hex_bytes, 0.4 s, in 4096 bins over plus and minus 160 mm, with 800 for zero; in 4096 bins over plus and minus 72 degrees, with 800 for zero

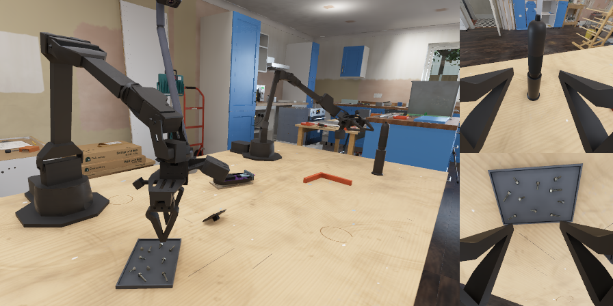R -109 261 465, 0 100 -1, -8 1 100, 62. L 633 151 1206, 44 33 -83, -88 0 -47, 60. Camera 337, 1 23 97, 100 -4 0

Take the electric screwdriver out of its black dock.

80080080080080080010A7FB7DB92F80280180615E
